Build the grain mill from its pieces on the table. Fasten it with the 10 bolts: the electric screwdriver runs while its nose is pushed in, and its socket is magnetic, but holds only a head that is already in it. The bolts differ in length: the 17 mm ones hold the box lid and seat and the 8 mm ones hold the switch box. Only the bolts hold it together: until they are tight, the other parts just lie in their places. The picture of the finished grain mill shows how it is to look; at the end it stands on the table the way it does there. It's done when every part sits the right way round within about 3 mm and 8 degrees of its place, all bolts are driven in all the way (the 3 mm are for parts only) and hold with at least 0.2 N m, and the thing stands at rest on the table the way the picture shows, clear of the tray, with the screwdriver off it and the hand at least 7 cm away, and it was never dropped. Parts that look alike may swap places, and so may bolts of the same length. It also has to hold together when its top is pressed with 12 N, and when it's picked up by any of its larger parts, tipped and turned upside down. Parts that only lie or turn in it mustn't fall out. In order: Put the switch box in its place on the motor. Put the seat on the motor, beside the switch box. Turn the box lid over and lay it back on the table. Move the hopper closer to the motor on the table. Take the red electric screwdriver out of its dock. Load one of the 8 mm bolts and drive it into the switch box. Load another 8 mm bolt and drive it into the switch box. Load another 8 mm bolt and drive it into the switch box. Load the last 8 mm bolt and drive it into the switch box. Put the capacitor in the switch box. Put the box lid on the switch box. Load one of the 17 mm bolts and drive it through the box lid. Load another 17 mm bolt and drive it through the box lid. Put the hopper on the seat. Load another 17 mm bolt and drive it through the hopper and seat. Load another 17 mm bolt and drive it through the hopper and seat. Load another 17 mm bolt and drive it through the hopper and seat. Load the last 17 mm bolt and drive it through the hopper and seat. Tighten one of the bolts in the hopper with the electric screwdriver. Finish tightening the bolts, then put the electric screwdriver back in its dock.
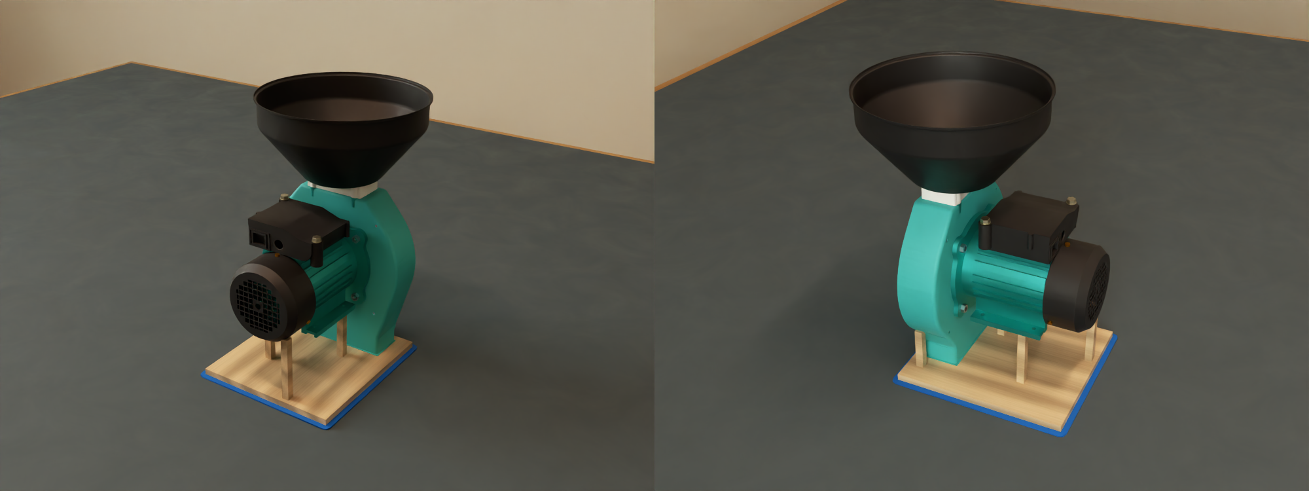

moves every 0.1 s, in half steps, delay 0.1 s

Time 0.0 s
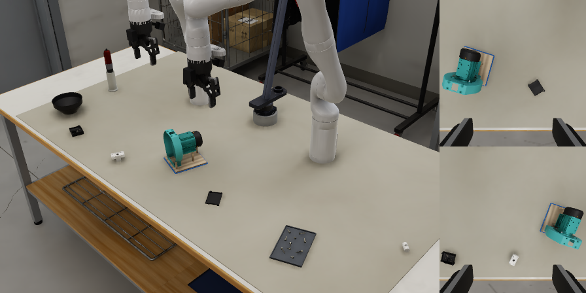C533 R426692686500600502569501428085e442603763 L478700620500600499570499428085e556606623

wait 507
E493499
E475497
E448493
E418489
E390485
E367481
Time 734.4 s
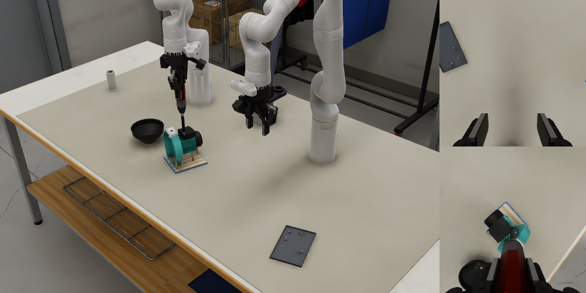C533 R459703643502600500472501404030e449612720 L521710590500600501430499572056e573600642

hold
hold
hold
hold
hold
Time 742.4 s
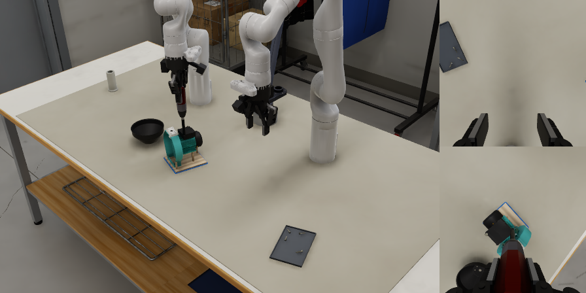C533 R459707643502600500472501404030e449612720 L521710590500600501430499572056e573600642

hold
hold
hold
hold
hold
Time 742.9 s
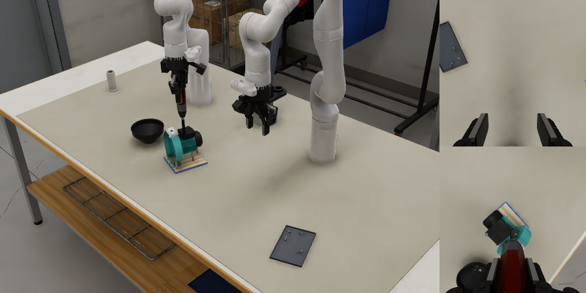C533 R459707642502600501472501404030e449613720 L521710590500600501430499572056e573600642

hold
hold
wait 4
Re491504497
hold
hold
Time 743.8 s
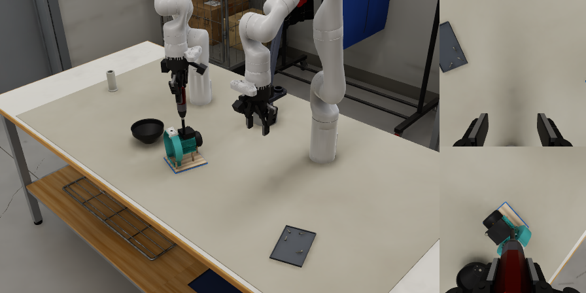C533 R459707642502600501472501404030e448613719 L521710590500600501430499572056e573600642

hold
hold
hold
hold
hold
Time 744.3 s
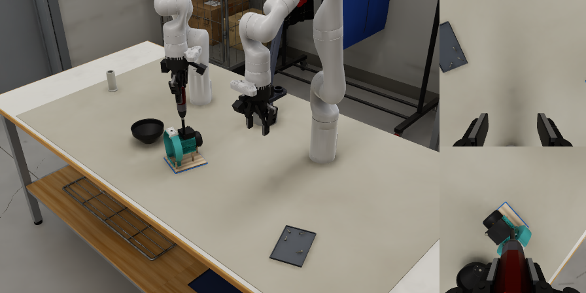C533 R459707642502600501472501404030e448613719 L521710590500600501430499572056e573600642

hold
hold
hold
hold
hold
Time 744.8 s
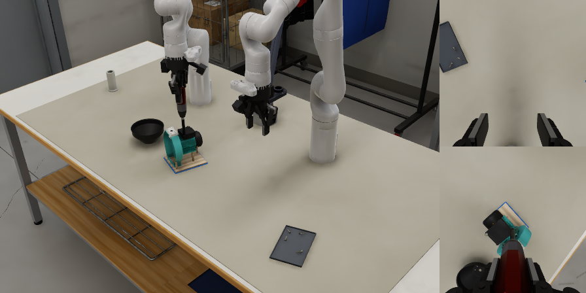C533 R459707642502600501472501404030e448613719 L521710590500600501430499572056e573600642

hold
hold
hold
hold
hold
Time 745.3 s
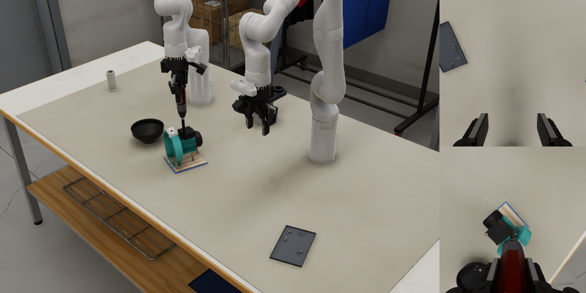C533 R459707642502600501472501404030e448613719 L521710590500600501430499572056e573600642

hold
hold
hold
hold
hold
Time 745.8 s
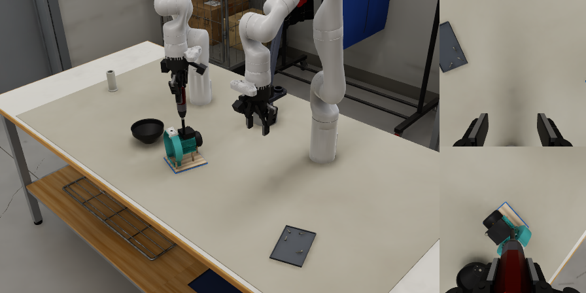C533 R459707642502600501472501404030e448613719 L521710590500600501430499572056e573600642

hold
hold
hold
hold
hold
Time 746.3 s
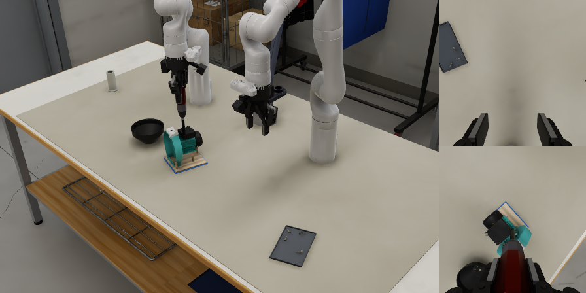C533 R459707642502600501472501404030e448613719 L521710590500600501430499572056e573600642

hold
hold
hold
hold
hold
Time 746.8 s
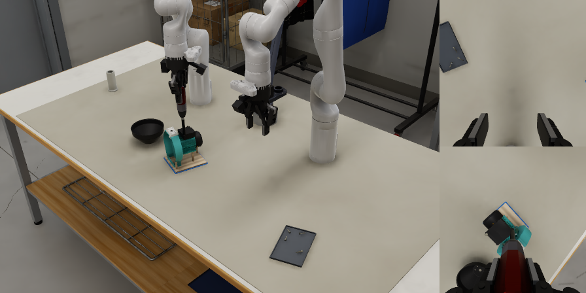C533 R459707642502600501472501404030e448613719 L521710590500600501430499572056e573600642

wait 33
R499508501
R499504501
R500496500
R500486500
R501474501
R503458508
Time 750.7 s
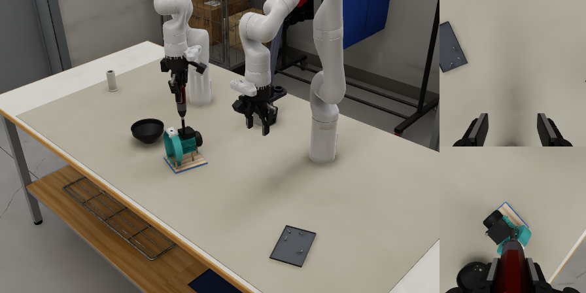C533 R459706642502600501472501404030e448613720 L521710590500600501430499572056e573600642

R505456521
R505468535
R505476547
R508490552
R508504552503500500500
